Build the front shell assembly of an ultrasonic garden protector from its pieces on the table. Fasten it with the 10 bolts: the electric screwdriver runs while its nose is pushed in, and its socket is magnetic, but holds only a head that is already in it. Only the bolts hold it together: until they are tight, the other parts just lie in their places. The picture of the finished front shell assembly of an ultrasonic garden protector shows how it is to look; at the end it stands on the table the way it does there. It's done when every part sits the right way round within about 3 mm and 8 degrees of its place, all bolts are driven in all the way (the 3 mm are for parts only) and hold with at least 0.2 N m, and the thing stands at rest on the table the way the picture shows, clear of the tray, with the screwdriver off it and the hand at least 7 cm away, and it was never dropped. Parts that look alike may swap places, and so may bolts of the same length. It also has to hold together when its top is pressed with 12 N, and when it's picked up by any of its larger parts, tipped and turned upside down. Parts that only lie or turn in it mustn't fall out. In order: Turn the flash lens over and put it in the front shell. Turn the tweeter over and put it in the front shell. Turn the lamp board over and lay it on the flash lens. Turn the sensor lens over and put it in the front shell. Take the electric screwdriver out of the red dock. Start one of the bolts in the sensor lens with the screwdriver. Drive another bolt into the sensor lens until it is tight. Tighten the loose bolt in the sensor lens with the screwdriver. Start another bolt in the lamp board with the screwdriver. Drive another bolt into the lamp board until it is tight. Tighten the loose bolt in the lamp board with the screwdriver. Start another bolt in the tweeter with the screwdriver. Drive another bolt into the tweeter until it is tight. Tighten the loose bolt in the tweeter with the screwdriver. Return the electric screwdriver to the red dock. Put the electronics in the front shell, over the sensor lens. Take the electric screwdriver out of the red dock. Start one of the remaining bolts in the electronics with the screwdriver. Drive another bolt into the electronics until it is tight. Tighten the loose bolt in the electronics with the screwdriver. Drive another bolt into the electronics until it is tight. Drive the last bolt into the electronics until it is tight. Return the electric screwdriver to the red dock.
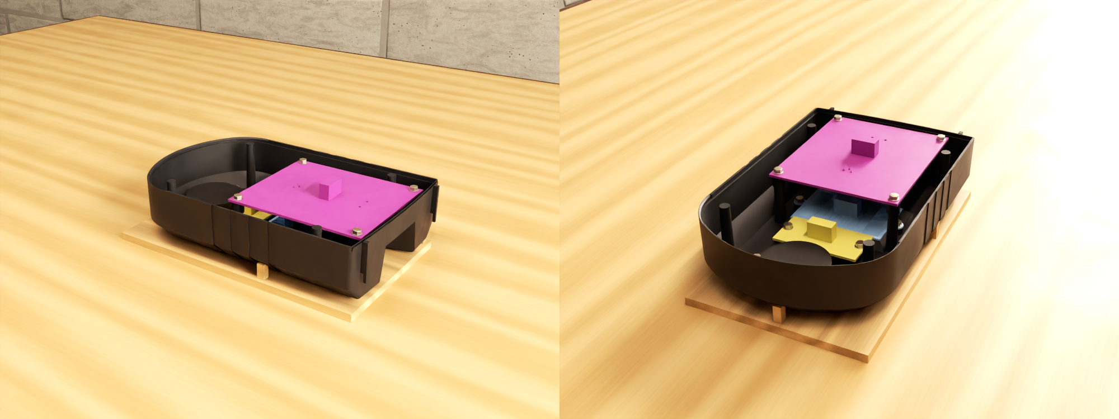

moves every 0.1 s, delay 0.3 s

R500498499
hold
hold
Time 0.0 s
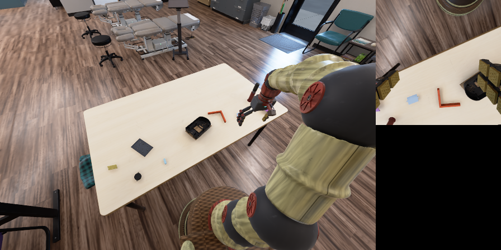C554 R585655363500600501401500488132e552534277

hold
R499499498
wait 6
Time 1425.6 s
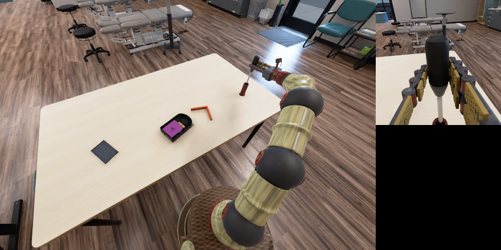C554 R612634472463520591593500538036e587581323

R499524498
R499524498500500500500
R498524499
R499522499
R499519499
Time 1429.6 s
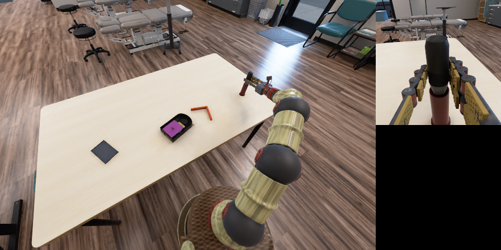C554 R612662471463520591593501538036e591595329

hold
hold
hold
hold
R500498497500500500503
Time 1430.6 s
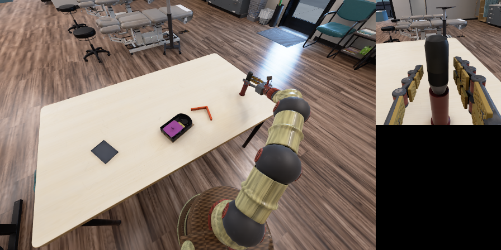C554 R612662471463520590593501538056e591595329

R508493474
R508493477
R506494483
R504496488
R502498492
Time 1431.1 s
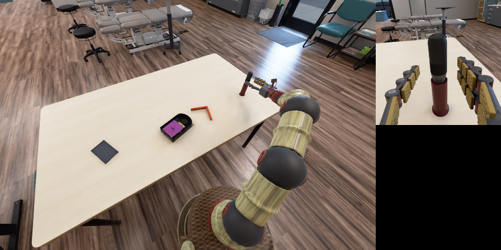C554 R616660461463520591593501537070e592589323

hold
hold
R499497499
R499497499
hold
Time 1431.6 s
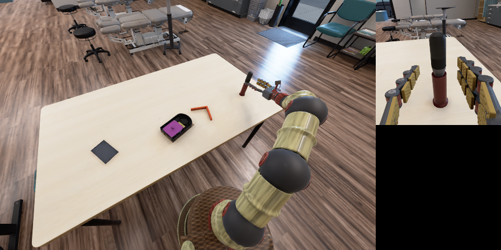C554 R618659455463521591593501538070e593587320

hold
hold
hold
hold
hold
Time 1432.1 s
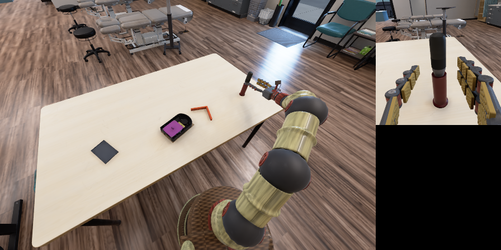C554 R618659456463520590593501538070e593587320

hold
hold
hold
hold
hold
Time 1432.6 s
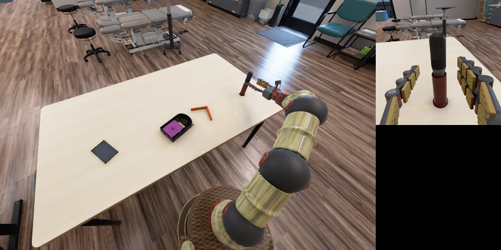C554 R618659456463520590593501538070e593587320

done
